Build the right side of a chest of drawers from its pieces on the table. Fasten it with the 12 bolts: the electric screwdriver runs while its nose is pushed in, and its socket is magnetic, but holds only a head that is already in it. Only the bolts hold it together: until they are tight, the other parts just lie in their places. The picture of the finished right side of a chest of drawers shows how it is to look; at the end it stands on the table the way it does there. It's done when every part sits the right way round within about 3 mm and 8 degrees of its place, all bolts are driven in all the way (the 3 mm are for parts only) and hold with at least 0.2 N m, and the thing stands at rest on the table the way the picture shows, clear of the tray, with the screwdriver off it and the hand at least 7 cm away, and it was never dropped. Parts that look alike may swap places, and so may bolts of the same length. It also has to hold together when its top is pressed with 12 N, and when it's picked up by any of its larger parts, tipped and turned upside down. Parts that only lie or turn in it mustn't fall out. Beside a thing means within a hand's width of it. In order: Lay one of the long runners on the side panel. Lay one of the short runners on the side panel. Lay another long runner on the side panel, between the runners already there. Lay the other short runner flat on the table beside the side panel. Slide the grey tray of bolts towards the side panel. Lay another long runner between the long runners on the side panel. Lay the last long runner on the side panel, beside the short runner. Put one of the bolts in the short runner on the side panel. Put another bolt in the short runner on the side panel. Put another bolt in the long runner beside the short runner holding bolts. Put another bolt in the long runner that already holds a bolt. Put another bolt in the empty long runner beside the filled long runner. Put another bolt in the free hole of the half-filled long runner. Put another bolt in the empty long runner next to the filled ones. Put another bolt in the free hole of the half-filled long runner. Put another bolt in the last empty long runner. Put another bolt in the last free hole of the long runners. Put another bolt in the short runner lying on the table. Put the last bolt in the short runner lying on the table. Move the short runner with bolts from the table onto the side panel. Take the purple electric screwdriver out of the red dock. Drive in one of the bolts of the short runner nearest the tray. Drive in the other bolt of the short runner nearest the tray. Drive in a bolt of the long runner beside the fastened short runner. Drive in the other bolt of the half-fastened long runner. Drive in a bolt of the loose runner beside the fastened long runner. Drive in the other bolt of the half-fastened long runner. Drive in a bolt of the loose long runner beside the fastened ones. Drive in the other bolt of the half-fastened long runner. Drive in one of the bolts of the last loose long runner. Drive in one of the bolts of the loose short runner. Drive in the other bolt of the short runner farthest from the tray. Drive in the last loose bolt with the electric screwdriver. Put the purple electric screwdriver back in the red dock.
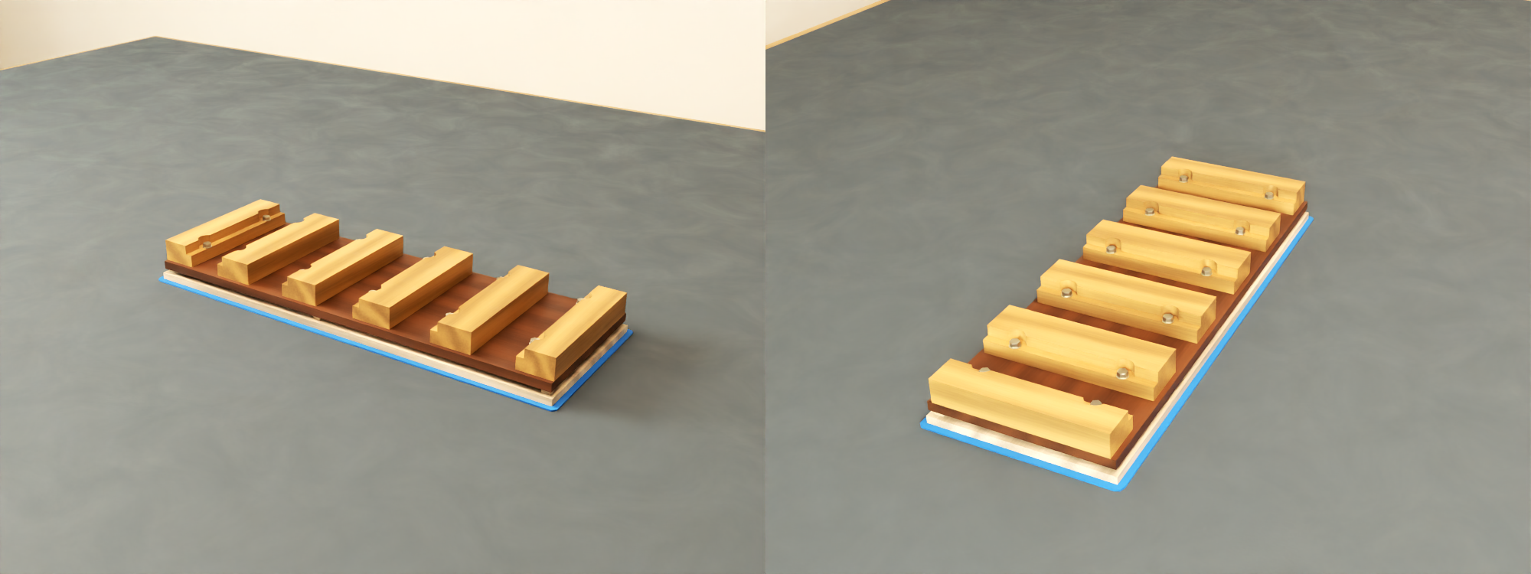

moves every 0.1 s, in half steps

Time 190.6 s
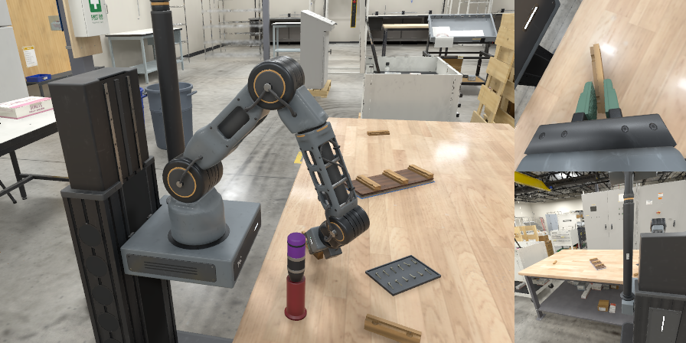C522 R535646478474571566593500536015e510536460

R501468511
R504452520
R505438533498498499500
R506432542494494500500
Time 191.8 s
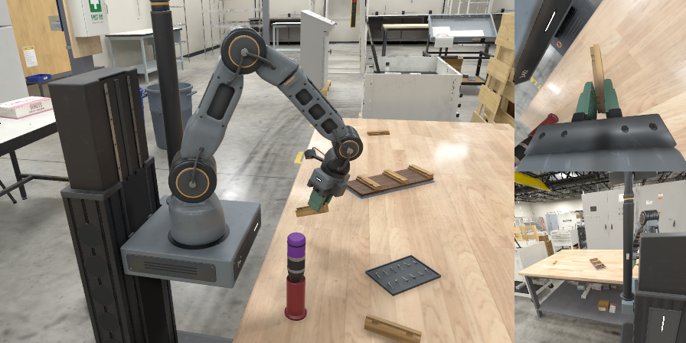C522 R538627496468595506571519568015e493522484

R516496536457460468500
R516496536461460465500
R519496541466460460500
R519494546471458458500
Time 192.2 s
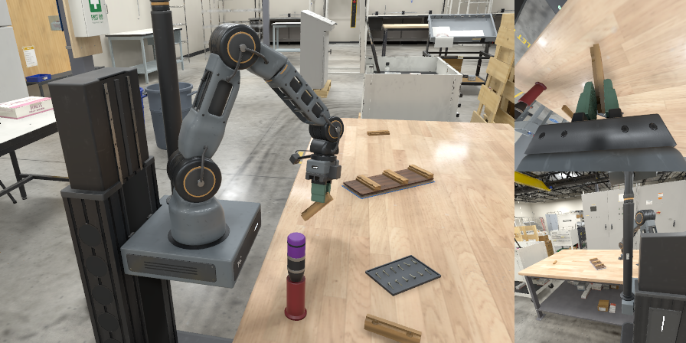C522 R542626504496596473555525580015e488520492

R520492550479458454500
R523492555483456453500
R525492562494454452500
R524490570502452453500
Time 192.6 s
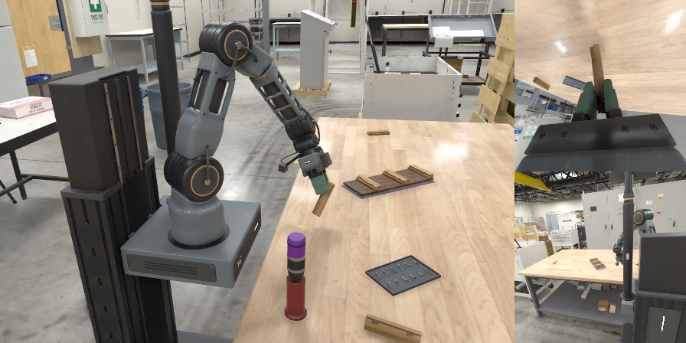C522 R547624516537586466535521591015e482520497

R525490577511454457500
R525494583516454463500
R520502584516460474500
R515514582516468482500
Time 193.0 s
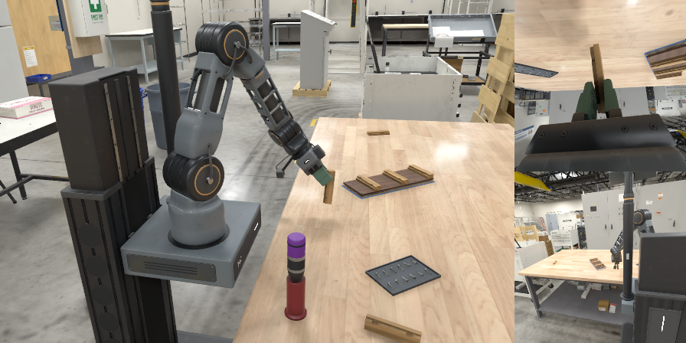C522 R552623533566574490508506599015e481520500

R513526573512480489500
R511536558508488494500
R510536536
R507532519
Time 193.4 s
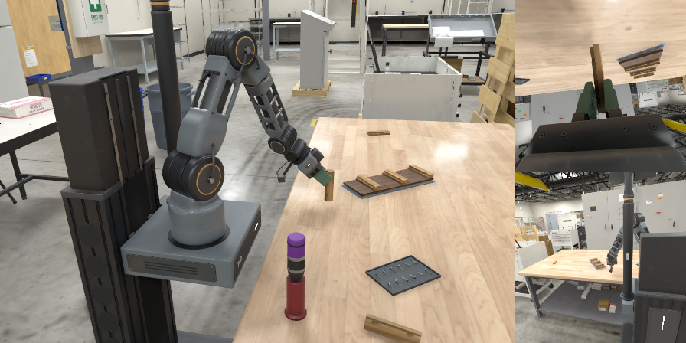C522 R554629545570571502498500600015e486525508

R505522506
R502514501
R501506498
hold
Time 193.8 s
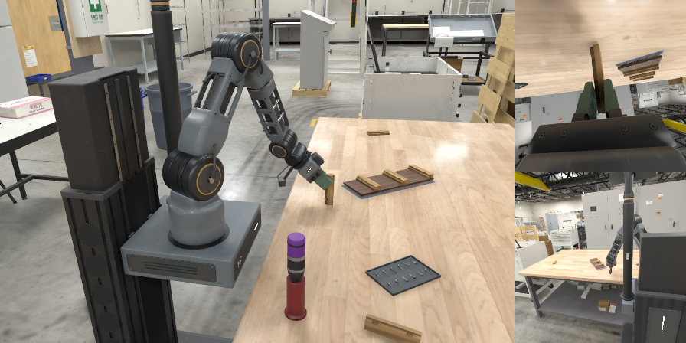C522 R554633546571571502498499600015e488527511

hold
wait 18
R500502500
R500504500
R500506500
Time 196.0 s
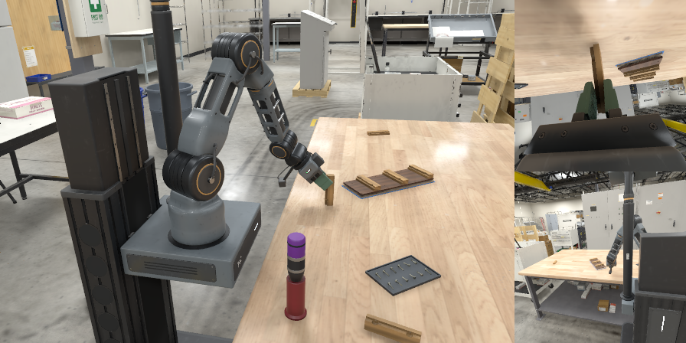C522 R554634546571571502498500600015e489527511

R500506500
R500508500
R500508500
R500500500
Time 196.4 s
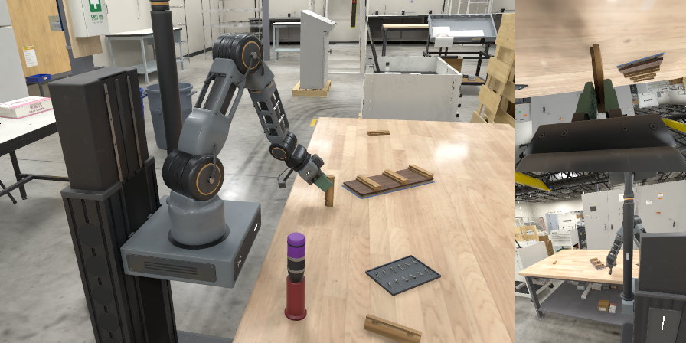C522 R554635546571571502498500600015e489527512

hold
hold
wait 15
R500502500500500500532
hold
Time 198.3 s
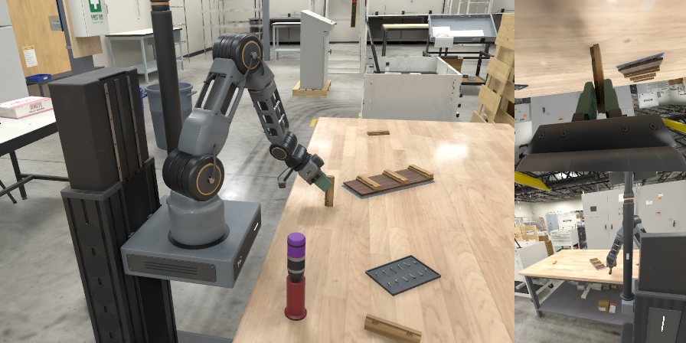C522 R554635546571571502498500600015e489527512

hold
hold
hold
hold
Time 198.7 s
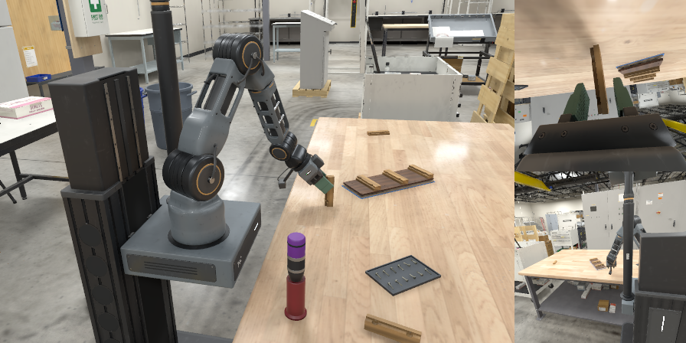C522 R554635546571571502498500600046e489527512

hold
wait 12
R500498500
R498494499
R496488499
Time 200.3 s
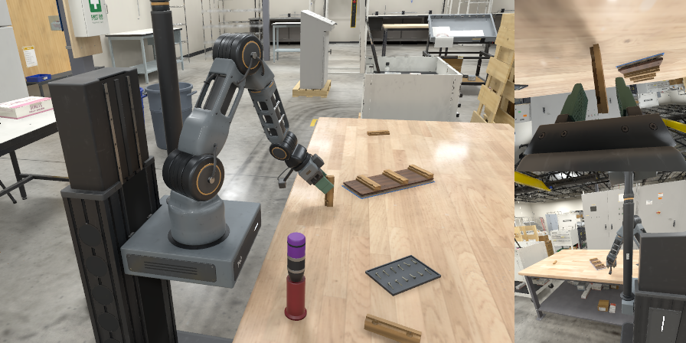C522 R554634546571571502498500600047e489527512

R492484500
R490482499
R492482500
R494480498
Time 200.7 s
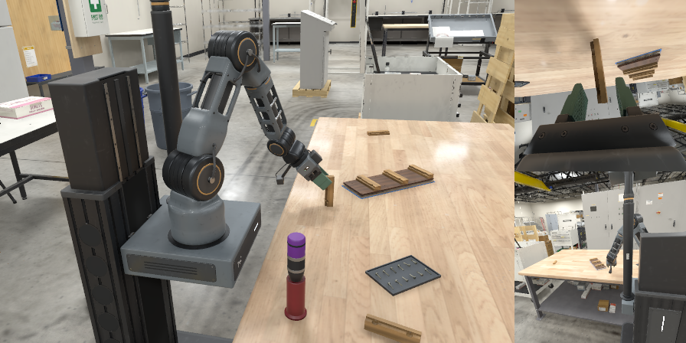C522 R553631546571571502498500600047e486525509

R495470494
R497460489499504502500
R501454484499512504500
R504460480499522510500
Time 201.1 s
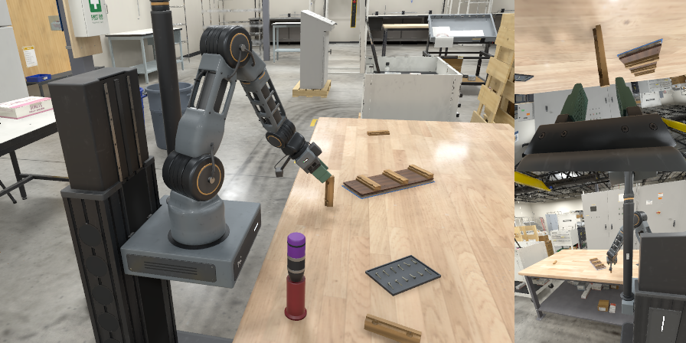C522 R552625544570571500500500600047e482522504

R506472481500532519500
R505488483503540526500
R502500486506546533500
R497506489511548539500
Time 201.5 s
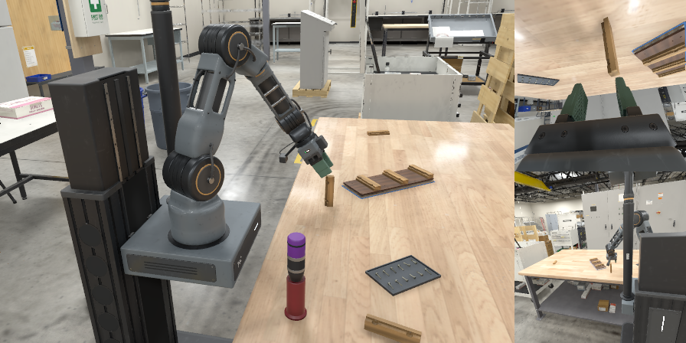C522 R553620540554583484528500596047e483521503

R494506492516546543500
R494506494519542546500
R495506496526538546500
R494506498530536547500
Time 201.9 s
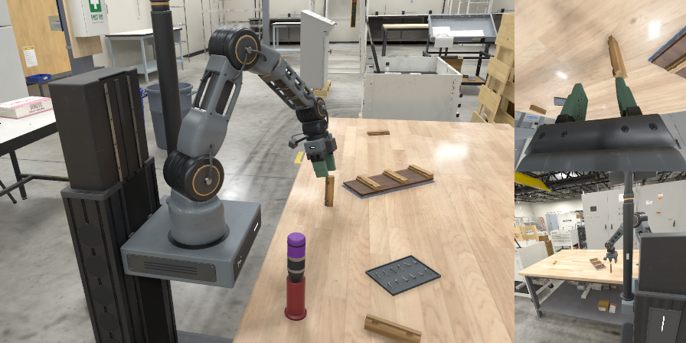C522 R552621539520597485556501583047e488523503

R494504500534534546500
R495502503536532545500
R497500503540530541500
R496498505545530539500
